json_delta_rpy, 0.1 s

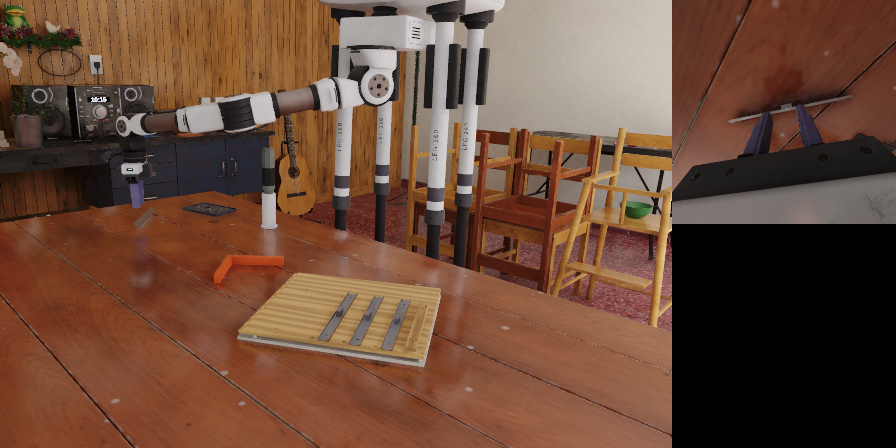R 549 -595 56, 0 0 -100, -81 -59 0, 34. Base. Camera 1597 730 439, -82 -50 -27, -53 85 2

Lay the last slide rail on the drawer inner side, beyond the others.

{"arm": {"position": {"x": 0.9, "y": -2.2, "z": -8.9}, "rotation": {"roll": 0.2, "pitch": -0.1, "yaw": 0.0}}}
